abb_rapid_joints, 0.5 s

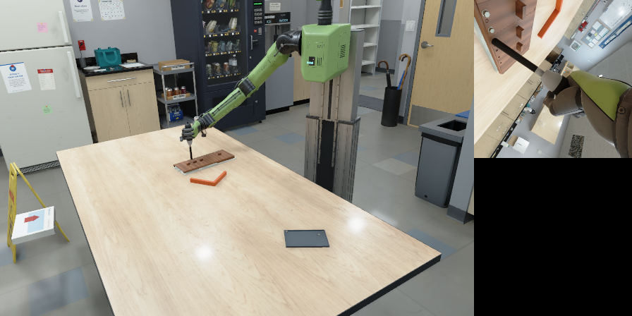R joints -6 46 48 45 -44, 470 -588 160, 82 -57 -5, 57 82 -4, 0, tips 35 64 102, 20 38 67, 5 37 66, -10 35 60. Torso joints 810. Base. Camera 1658 735 778, -72 -57 -40, -61 79 -4
MoveAbsJ [-5.8,45.7,48.2,45.2,-44.4], vmax, fine, tool0;
g_MoveTo 0.0;
Set_thumb [34.8,64.5,102.1];
Set_index [20.2,37.9,67.1];
Set_middle [5.2,37.1,66.4];
Set_ring [-9.7,35.1,59.9];
Set_torso [809.6];
Set_base [0.0,0.0,0.0];

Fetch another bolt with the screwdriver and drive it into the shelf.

MoveAbsJ [-10.6,46.8,60.0,34.2,-53.6], vmax, fine, tool0;
Set_thumb [34.7,65.2,101.5];
Set_index [21.0,44.1,58.2];
Set_middle [5.1,47.3,59.6];
Set_ring [-10.8,44.1,53.8];
Set_torso [806.3];
